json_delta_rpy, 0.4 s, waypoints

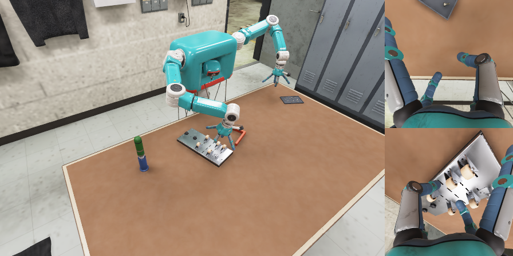R 486 -294 82, -27 -4 -96, 16 -99 0, 42, tips 0 -28 123, 96 0 109, 0 28 123, -92 0 112. L 316 467 91, 1 0 -100, 66 -75 1, 42, tips 0 28 124, 96 0 108, 0 -28 123, -92 0 112. Base. Camera 1071 -954 895, -60 48 -65, 63 78 0

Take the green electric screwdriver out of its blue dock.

{"right": {"position": {"x": 0.4, "y": -0.6, "z": 8.7}, "rotation": {"roll": -0.3, "pitch": -0.4, "yaw": 0.0}, "thumb": {"thumb_x": 0.0, "thumb_y": -0.2, "thumb_z": 0.2}, "index": {"index_x": 0.2, "index_y": 0.0, "index_z": 0.4}, "middle": {"middle_x": 0.0, "middle_y": 0.3, "middle_z": 0.2}, "ring": {"ring_x": -2.8, "ring_y": 0.0, "ring_z": -2.9}}, "left": {"position": {"x": -0.1, "y": 0.0, "z": -0.1}, "index": {"index_x": 0.1, "index_y": 0.0, "index_z": -0.1}, "middle": {"middle_x": 0.0, "middle_y": 0.0, "middle_z": -0.1}, "ring": {"ring_x": -3.9, "ring_y": 0.0, "ring_z": -3.9}}}
